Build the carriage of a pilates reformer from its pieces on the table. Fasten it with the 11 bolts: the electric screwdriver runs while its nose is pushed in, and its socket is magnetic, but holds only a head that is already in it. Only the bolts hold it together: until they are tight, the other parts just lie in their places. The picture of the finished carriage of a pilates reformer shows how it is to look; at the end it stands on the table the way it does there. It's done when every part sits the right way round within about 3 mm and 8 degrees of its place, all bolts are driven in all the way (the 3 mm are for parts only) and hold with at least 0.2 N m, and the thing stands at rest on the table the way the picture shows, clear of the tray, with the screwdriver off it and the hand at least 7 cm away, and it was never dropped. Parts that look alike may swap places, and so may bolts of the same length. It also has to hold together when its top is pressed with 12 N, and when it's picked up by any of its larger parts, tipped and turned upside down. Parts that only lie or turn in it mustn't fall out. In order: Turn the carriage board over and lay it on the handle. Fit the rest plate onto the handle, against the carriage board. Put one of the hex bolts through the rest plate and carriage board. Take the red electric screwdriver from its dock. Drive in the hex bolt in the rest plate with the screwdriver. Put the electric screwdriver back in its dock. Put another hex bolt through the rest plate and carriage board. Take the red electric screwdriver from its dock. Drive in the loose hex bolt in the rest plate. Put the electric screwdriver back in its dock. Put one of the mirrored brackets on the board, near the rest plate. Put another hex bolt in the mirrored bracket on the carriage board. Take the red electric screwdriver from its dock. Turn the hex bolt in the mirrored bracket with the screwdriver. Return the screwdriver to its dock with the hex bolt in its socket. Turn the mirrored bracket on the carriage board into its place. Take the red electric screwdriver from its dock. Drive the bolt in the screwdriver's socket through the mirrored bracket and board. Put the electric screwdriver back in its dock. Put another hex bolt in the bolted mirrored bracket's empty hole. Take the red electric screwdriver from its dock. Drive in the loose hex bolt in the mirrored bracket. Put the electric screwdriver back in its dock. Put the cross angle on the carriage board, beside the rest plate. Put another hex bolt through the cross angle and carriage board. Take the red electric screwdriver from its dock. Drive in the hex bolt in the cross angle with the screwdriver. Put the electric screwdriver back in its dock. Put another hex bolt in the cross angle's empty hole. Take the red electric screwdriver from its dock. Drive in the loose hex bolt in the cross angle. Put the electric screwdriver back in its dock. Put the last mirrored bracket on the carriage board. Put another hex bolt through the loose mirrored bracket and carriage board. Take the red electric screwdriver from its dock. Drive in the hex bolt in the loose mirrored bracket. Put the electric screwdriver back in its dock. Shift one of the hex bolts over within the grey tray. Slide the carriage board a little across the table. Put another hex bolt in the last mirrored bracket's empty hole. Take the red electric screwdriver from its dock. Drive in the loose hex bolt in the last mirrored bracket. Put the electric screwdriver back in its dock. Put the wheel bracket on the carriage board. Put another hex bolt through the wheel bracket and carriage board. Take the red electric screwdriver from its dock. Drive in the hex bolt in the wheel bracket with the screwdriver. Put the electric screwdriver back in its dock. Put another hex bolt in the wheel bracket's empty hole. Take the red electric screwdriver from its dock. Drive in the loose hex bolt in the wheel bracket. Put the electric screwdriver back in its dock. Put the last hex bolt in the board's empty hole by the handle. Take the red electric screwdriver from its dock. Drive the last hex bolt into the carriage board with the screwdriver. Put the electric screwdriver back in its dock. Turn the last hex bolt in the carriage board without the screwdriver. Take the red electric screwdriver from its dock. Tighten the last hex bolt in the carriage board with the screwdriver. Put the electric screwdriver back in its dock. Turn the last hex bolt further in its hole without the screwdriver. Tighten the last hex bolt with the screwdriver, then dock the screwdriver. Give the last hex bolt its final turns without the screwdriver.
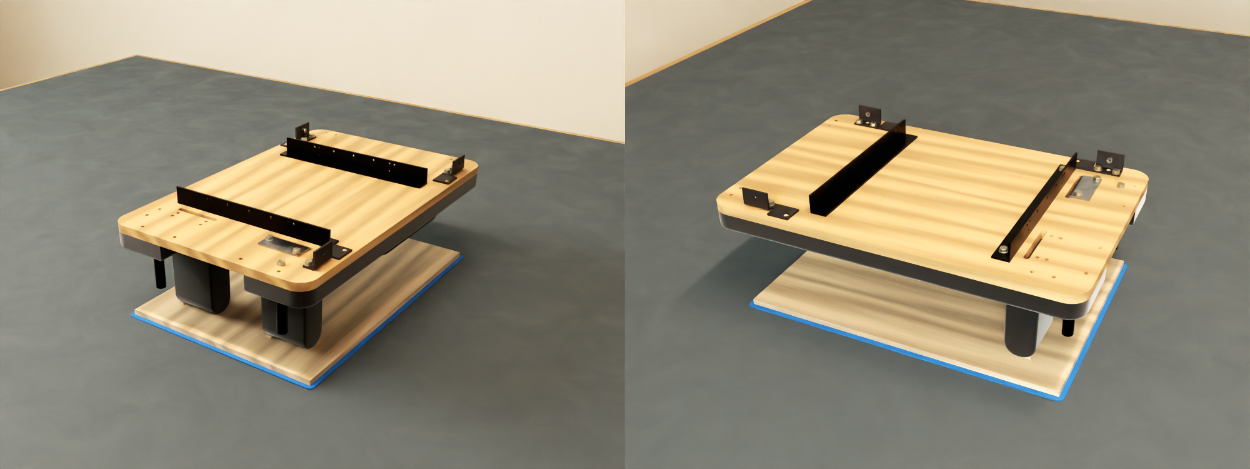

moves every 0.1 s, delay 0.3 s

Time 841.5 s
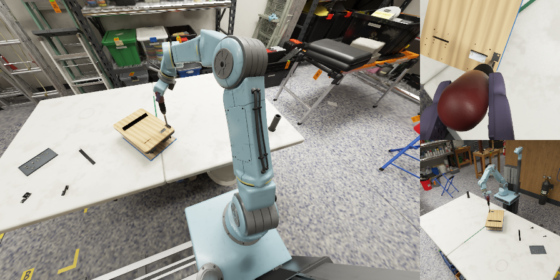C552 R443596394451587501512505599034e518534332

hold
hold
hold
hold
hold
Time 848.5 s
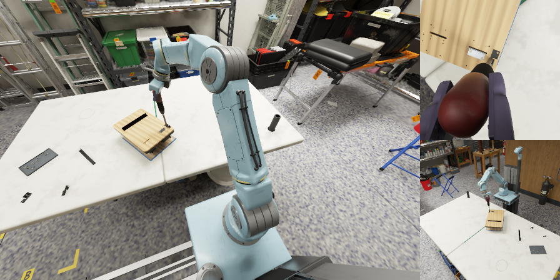C552 R439598396461592496512509599034e510539337

hold
hold
hold
hold
hold
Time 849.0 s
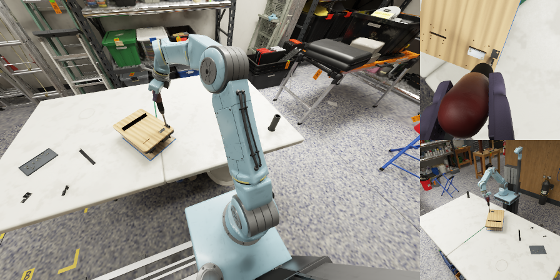C552 R439598396461592496512509599034e510539337

hold
hold
hold
hold
hold
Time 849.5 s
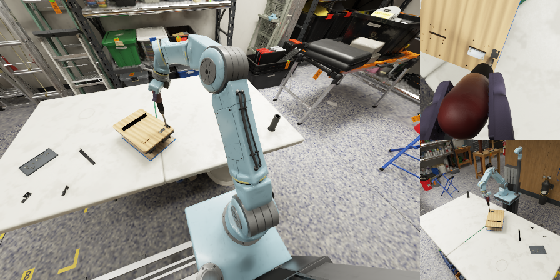C552 R439598396462592496512509599034e509539337

hold
hold
hold
hold
hold
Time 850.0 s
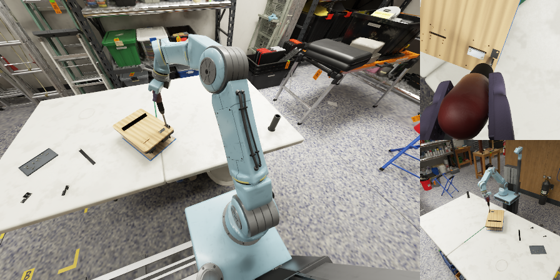C552 R439598396461592496512509599034e509539337

hold
hold
hold
hold
hold
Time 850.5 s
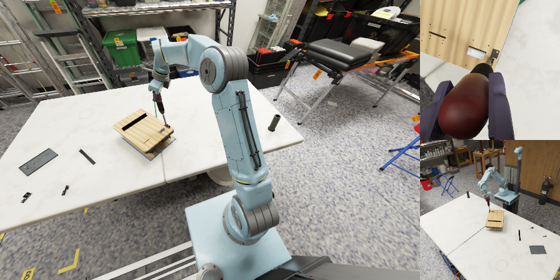C552 R439598396461592496512509599034e509539337

hold
hold
hold
hold
hold
